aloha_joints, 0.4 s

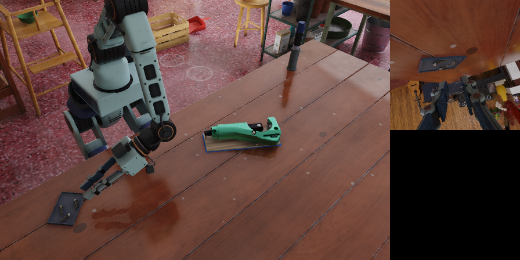R joints 10 42 2 121 -78 65 -17, 376 -298 83, -19 -86 -48, 97 -24 4, 26. Torso joints 279. Base. Camera 1043 -471 880, -56 49 -68, 66 75 0
[0.183, 0.727, 0.042, 2.107, -1.353, 1.141, -0.293, 0.19, 0.279, 0.000, 0.000, 0.000]

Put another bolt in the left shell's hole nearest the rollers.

[0.210, 0.761, -0.043, 2.220, -1.658, 1.039, -0.171, 0.19, 0.279, 0.000, 0.000, 0.000]
